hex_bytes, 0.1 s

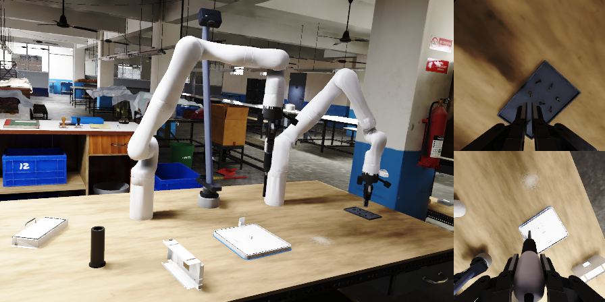R 173 207 1333, 0 100 0, -3 0 -100, 34. L 709 494 1687, 0 100 0, -27 0 -96, 7. Camera 551, 1 18 98, 100 -8 0

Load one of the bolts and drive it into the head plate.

800800800800800800FFF7FE80783C800800800E68
